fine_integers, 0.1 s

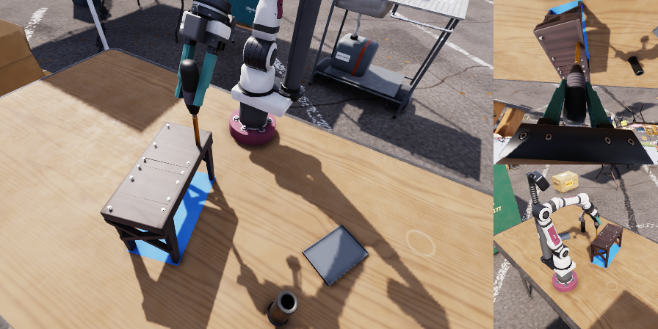R 324 6 330, 50 -2 -86, 4 100 0, 35. Camera 645 293 619, -59 -28 -76, -49 87 7
32377,572,33035,552,26122,-133,3457

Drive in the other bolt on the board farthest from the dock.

32380,474,33438,535,26164,-163,32
